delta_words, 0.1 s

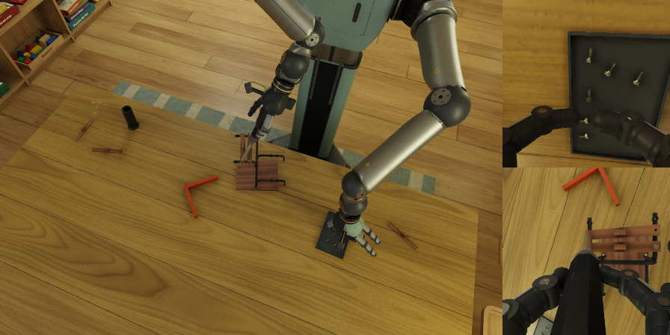R 25 834 664, -39 89 -25, -3 26 97, 21, tips 0 -22 144, 23 78 145, 0 17 145, -23 78 145. L 312 1108 428, 11 99 -6, -88 12 46, 9, tips 0 14 129, 23 -103 129, 0 -12 131, -23 -103 129. Base. Camera 1143, 0 85 53, 100 0 0

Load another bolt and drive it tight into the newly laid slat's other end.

R right 3 up 3 tipleft 1 close 15t500520492i500501499m500471485r500500500 L right 0 tipaway 0t500500500i500500500m500500500r500500500 B500500500
